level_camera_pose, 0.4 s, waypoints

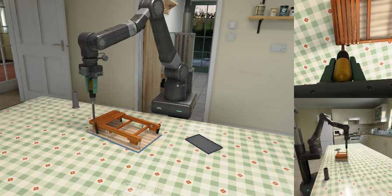R -252 281 956, 1 100 0, 84 0 -55, 29. Base. Camera 504, 1 31 95, 100 -3 0
R437570489501600500584500445029 B500500500

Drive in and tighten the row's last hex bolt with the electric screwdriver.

R435569488501600500584500445019
